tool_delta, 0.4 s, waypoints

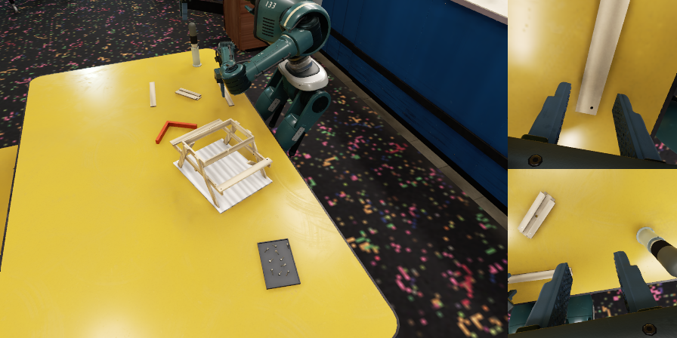R -317 581 1572, -10 99 -9, -37 5 93, 42. L -113 839 1340, 0 100 0, 95 0 32, 42. Base. Camera 885, 0 70 71, 100 0 0

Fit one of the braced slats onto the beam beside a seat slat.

R500500500500500500500 L503501534500500500500 B500500500
